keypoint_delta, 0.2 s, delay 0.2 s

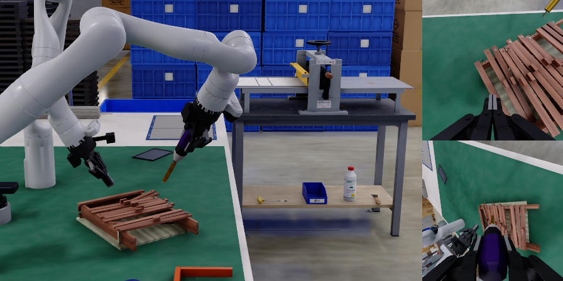R -56 405 1625, -39 79 47, 31 60 -74, 34. L -302 565 1791, 52 84 14, 11 9 -99, 0. Camera 669, 0 24 97, 100 0 0

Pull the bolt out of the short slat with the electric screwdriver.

R455511535505510484483472535 L500496499500500496499500504
